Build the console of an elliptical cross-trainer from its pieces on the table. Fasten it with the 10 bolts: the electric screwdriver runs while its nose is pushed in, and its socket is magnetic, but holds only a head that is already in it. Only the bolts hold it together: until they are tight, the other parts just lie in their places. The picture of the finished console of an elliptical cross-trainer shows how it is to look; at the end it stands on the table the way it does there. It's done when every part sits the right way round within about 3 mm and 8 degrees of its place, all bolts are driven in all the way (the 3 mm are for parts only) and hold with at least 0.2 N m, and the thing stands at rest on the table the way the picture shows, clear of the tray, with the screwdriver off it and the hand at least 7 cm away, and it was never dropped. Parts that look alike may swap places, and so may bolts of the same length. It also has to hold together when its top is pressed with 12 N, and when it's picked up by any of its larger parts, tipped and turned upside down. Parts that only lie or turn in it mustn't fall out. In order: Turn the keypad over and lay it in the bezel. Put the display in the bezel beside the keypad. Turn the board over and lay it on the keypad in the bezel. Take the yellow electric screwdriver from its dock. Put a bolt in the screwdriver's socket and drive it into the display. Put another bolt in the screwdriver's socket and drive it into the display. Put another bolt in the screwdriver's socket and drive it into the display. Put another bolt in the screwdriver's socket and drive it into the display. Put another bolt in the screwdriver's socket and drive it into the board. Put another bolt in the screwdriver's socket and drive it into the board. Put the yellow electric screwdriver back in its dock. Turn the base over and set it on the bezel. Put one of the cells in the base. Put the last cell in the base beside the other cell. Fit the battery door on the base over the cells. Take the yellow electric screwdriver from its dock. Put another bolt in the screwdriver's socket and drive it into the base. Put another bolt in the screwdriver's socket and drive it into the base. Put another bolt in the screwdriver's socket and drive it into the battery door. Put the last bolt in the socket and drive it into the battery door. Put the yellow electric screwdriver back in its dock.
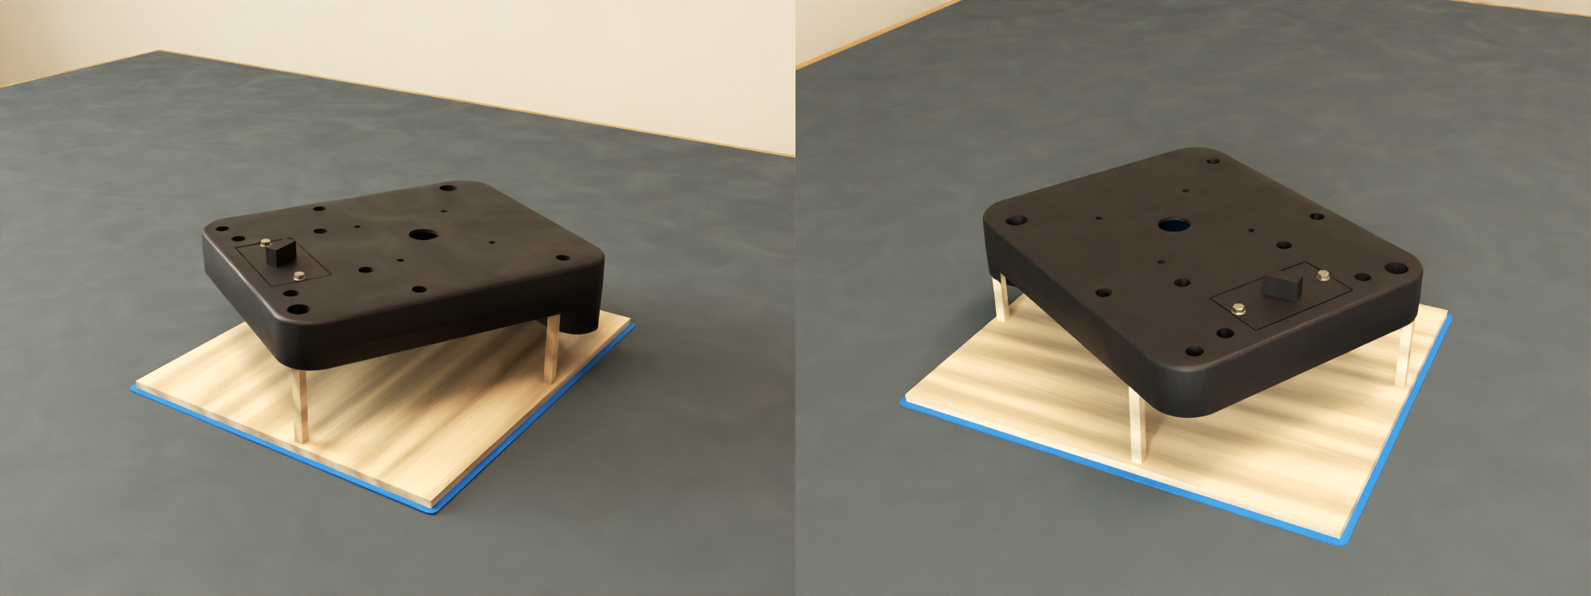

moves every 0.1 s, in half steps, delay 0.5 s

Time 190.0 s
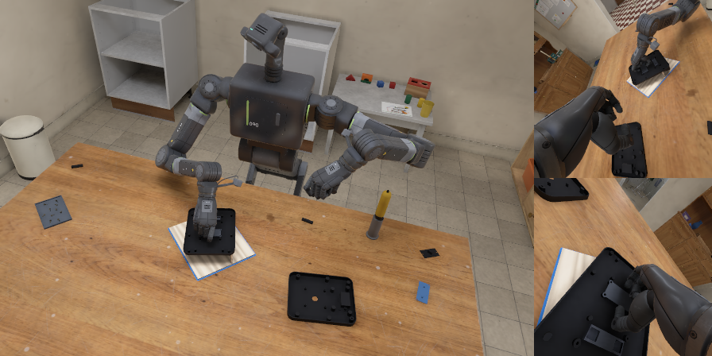C540 R465766489494600499507499400024t516520606i517574608m506543575r490540566l478539559e418749568 L552707481500600500597500524013t518473606i517433608m507456574r490460566l479461560e634689523

R475430519501488498500
R454426530501480498500
R439426539501474498500
R430422547502468497500
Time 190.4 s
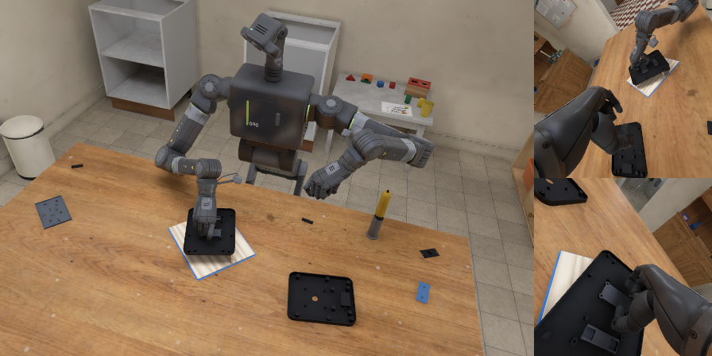C540 R464760489494600499507499400024t516520606i517574608m506543575r490540566l478539559e418747566 L552707481500600500597500524013t518473606i517433608m507456574r490460566l479461560e634689523

R428418551502466497500
R430416552502466497500
R430416552502466497500
R428416551502466497500
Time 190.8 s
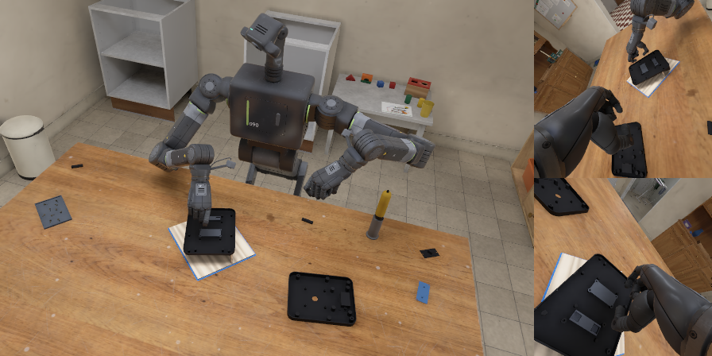C540 R457747494495600499518499402024t516520606i517574608m506543575r490540566l478539559e410742566 L552707481500600500597500524013t518473606i517433608m507456574r490460566l479461560e634689523

R428418551502466497500e443440537
R431422550502468497500e444432543
R435426548502470497500
R445436541502474497500e461438538
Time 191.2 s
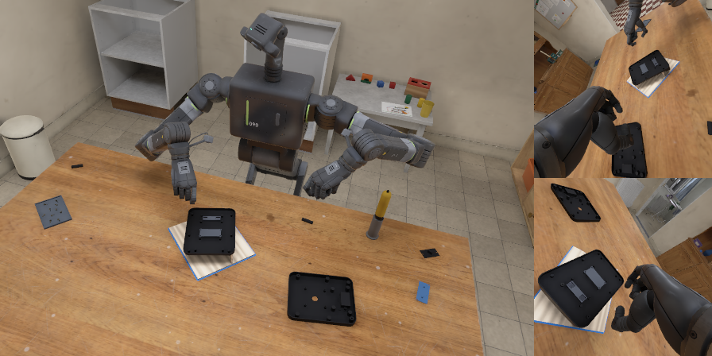C540 R444731503497600498540500408024t516520606i517574608m506543575r490540566l478539559e397732572 L552707481500600500597500524013t518473606i517433608m507456574r490460566l479461560e634689523

R454448533502478497500e467446533
R464460523501484498500
R475472516501488498500
R485484509
